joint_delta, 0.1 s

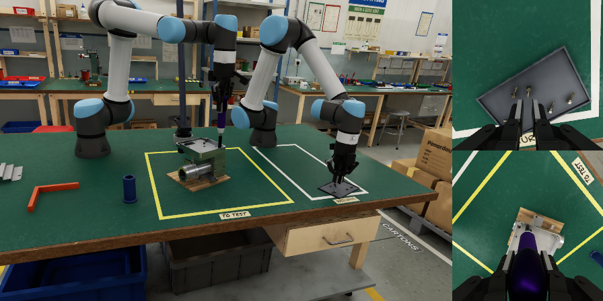R joints 40 12 84 96 89 -5, 419 56 299, 0 1 -100, 71 -71 -1, 34. L joints -22 19 116 135 90 -33, 590 491 49, 0 0 -100, 19 98 0, 11. Camera 1445 -292 544, -88 32 -36, 32 95 7

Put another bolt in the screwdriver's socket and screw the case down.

R501500505505503500490
